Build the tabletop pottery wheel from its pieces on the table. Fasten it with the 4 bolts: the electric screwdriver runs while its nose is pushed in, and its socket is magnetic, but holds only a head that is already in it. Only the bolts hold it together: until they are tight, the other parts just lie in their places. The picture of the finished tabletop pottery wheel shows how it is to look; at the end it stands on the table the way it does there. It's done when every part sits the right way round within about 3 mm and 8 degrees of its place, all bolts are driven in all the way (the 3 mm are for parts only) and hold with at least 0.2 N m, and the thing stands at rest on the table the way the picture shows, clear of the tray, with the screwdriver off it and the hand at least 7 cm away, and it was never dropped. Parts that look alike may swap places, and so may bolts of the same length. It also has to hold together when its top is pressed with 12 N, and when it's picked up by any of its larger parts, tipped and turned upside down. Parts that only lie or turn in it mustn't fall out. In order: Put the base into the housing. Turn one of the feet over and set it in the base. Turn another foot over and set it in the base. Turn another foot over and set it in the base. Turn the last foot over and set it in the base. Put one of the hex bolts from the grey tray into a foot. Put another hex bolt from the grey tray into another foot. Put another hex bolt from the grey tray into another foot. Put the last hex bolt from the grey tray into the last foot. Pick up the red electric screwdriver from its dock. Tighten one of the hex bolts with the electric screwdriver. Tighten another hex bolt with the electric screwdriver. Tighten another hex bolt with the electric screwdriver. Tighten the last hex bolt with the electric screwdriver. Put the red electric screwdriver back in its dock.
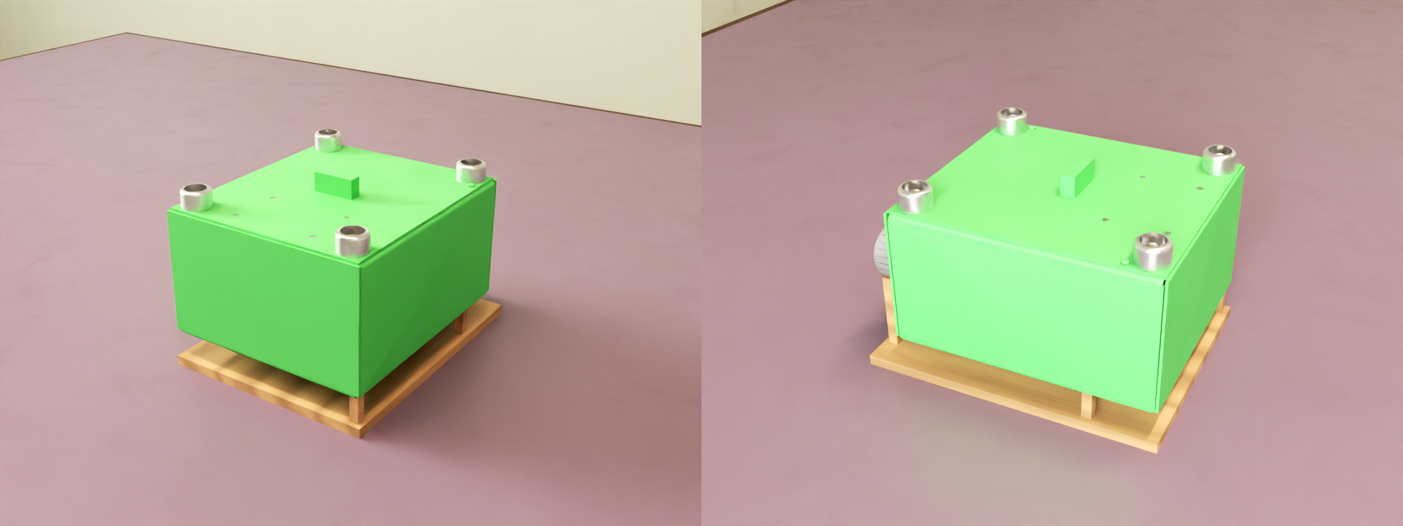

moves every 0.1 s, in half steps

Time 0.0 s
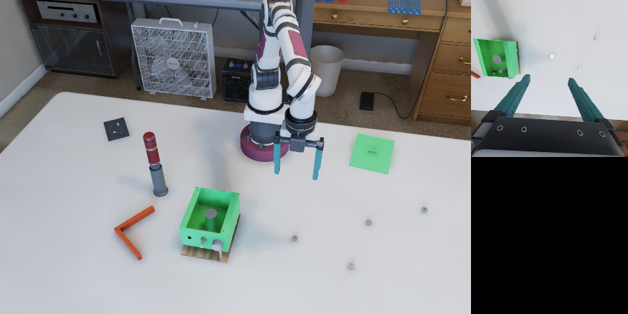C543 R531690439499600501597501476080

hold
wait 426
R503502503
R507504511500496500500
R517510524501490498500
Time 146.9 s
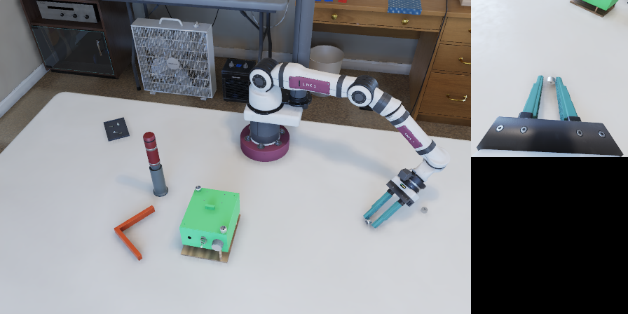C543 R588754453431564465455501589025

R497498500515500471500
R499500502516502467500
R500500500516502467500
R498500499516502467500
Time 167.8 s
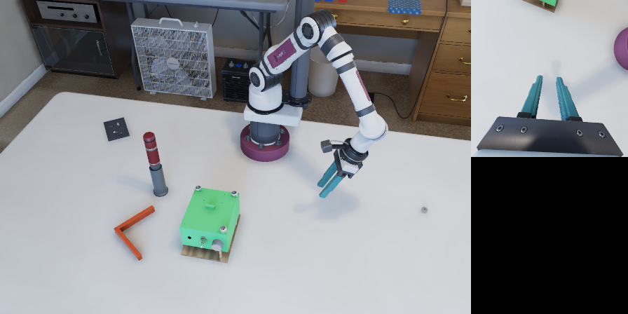C543 R555731463462592503499496600028

R600520501501498460500
R601520502501496460500
R601518502500498459500
R600518501500498459500
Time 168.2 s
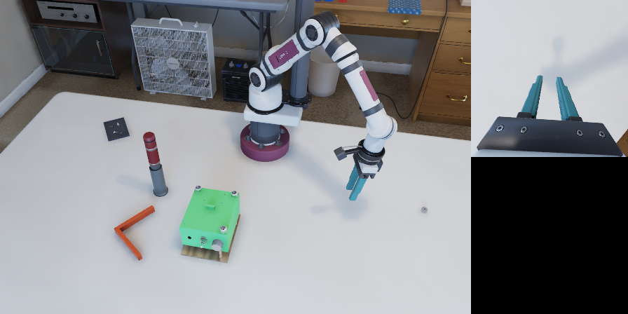C543 R576735463488599503496496600028

R600518501500498459500
R601520502501498460500
R601520502501498460500
R601520499500498459500
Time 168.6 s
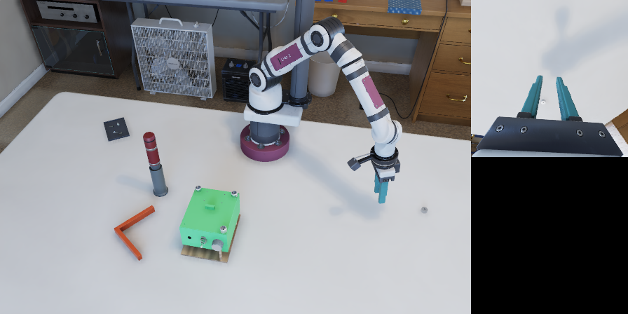C543 R598740464516599504493497600028

R599522498500498459500
R597524498501498460500
R594526498500498462500
R588526499499498466500
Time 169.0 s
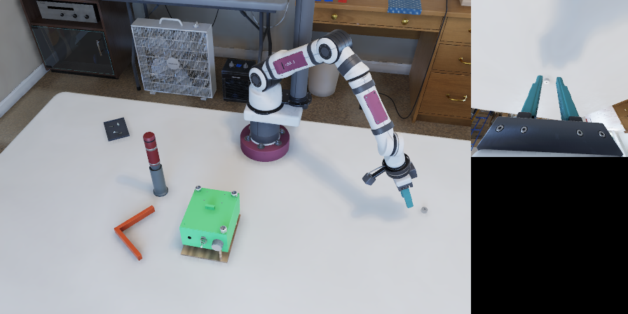C543 R619745464542591506490498600028

R572526499498498470500
R555524498499500476500
R534524499500500484500
R516522500
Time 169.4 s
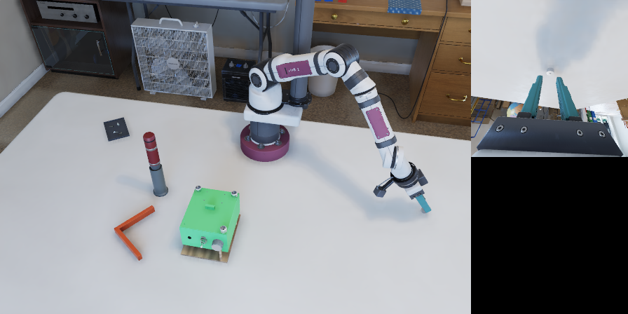C543 R630750464555583506489500599028

hold
R500504500
hold
hold
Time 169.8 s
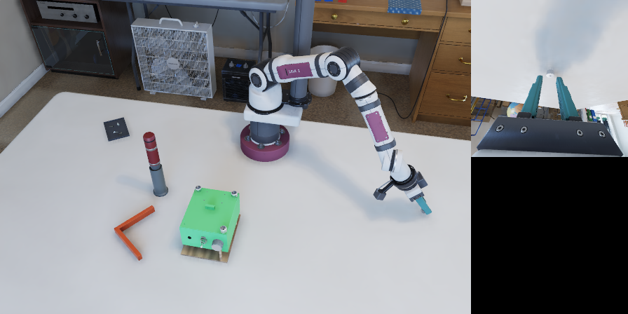C543 R631752464557582506489500599028

hold
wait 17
R502508501
R503514503
R502516501
